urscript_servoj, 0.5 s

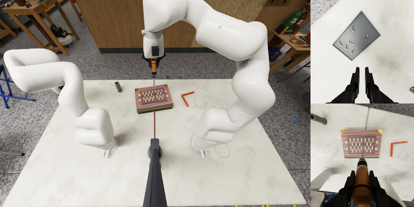R joints -11 9 60 80 -8 95 38, 421 1 412, 0 0 -100, 17 -98 0, 31. L joints 3 25 -52 114 25 55 -5, 426 685 122, 0 -4 -100, 84 -54 2, 12. Camera -91 -1 794, 53 -1 -85, -1 -100 0
servoj([-0.1841, 0.1643, 1.0471, 1.4012, -0.1390, 1.6599, 0.6709]) # right
rq_move(166) # right
servoj([0.0513, 0.4307, -0.9124, 1.9852, 0.4424, 0.9645, -0.0858]) # left
rq_move(221) # left

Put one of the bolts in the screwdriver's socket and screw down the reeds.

servoj([-0.1820, 0.1667, 1.0472, 1.3967, -0.1409, 1.6636, 0.6722]) # right
rq_move(255) # right
servoj([0.0427, 0.4646, -0.9092, 1.9886, 0.4629, 0.9146, -0.0620]) # left
